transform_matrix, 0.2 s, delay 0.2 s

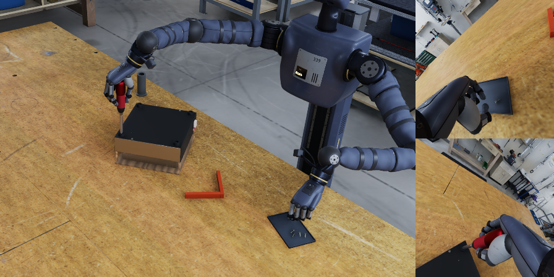R 736 -354 256, -4 -1 -100, 90 -44 -3, 21, tips 15 26 124, 24 63 125, 6 62 125, -10 43 56, -22 42 51. L 552 290 28, 0 -1 -100, -100 -1 0, 2, tips 17 -35 106, 18 -60 108, 6 -43 74, -10 -40 66, -21 -39 60. Base. Camera 1741 876 1152, -64 -53 -55, -67 74 6
right matrix: 0.441 0.896 -0.041 0.736 0.897 -0.442 -0.009 -0.354 -0.026 -0.033 -0.999 0.256; gripper: 0.021; thumb: 0.015 0.026 0.124; index: 0.024 0.063 0.125; middle: 0.006 0.062 0.125; ring: -0.010 0.043 0.056; little: -0.022 0.042 0.051
left matrix: 0.009 -1.000 -0.005 0.552 -1.000 -0.009 -0.007 0.290 0.007 0.005 -1.000 0.028; gripper: 0.002; thumb: 0.017 -0.035 0.106; index: 0.018 -0.060 0.108; middle: 0.006 -0.043 0.074; ring: -0.010 -0.040 0.066; little: -0.021 -0.039 0.060
base: 0.000 0.000 0.000

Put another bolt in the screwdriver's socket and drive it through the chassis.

right matrix: 0.442 0.896 -0.043 0.736 0.897 -0.442 -0.008 -0.354 -0.026 -0.035 -0.999 0.248; gripper: 0.006; thumb: 0.018 0.054 0.114; index: 0.021 0.046 0.119; middle: 0.006 0.052 0.121; ring: -0.010 0.042 0.056; little: -0.021 0.041 0.052
left matrix: 0.009 -1.000 -0.005 0.552 -1.000 -0.009 -0.006 0.289 0.006 0.005 -1.000 0.028; middle: 0.006 -0.043 0.075
